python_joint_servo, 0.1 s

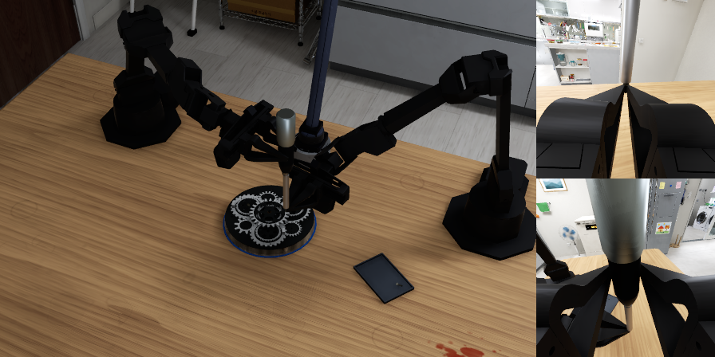R joints 51 26 59 62 36 116, 395 102 358, 13 97 -20, 99 -13 0, 29. L joints 69 11 119 -110 61 -46, 384 104 206, 97 -22 -7, -22 -98 1, 2. Camera 1323 502 1231, -66 -31 -68, -41 91 -1
right.servo_j([0.882, 0.458, 1.023, 1.090, 0.620, 2.016])
right.gripper.move(0.029)
left.servo_j([1.196, 0.183, 2.078, -1.923, 1.072, -0.803])
left.gripper.move(0.002)

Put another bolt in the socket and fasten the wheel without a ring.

right.servo_j([0.881, 0.459, 1.026, 1.091, 0.622, 2.016])
right.gripper.move(0.025)
left.servo_j([1.194, 0.183, 2.078, -1.924, 1.079, -0.801])
left.gripper.move(0.000)
